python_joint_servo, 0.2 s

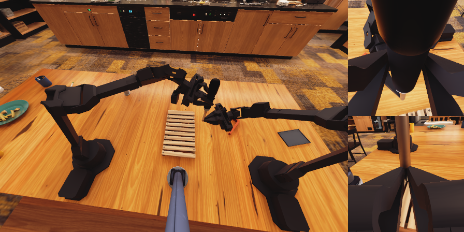R joints 35 4 131 100 71 45, 245 -107 187, -26 96 -12, 96 26 -1, 2. L joints 61 18 68 50 50 121, 241 -101 325, -18 -88 -45, -98 21 0, 29. Camera -87 8 659, 58 6 -81, 11 -99 0
right.servo_j([0.613, 0.066, 2.292, 1.737, 1.245, 0.783])
right.gripper.move(0.002)
left.servo_j([1.063, 0.318, 1.182, 0.872, 0.873, 2.116])
left.gripper.move(0.029)

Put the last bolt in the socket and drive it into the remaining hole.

right.servo_j([0.613, 0.066, 2.292, 1.738, 1.245, 0.783])
right.gripper.move(0.015)
left.servo_j([1.065, 0.318, 1.182, 0.873, 0.873, 2.120])
left.gripper.move(0.025)
